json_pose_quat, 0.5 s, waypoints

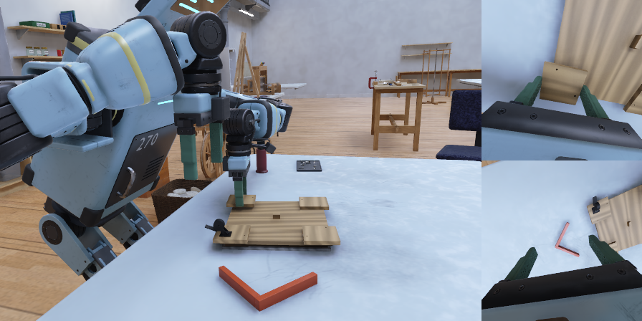R 400 -332 231, -1 0 -100, 1 100 0, 100. L 353 8 46, 0 0 -100, 18 -98 0, 73. Base. Camera 647 -889 385, -30 92 -24, 95 30 -4
{"right": {"position": [0.400, -0.332, 0.231], "rotation": [0.006, -0.007, -1.000, 0.001], "gripper": 0.100}, "left": {"position": [0.353, 0.008, 0.046], "rotation": [0.001, -0.996, -0.092, -0.001], "gripper": 0.073}, "base": [0.000, 0.000, 0.000]}

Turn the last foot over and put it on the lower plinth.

{"right": {"position": [0.400, -0.333, 0.231]}, "left": {"position": [0.354, 0.007, 0.046], "rotation": [0.001, -0.996, -0.087, -0.001], "gripper": 0.064}}
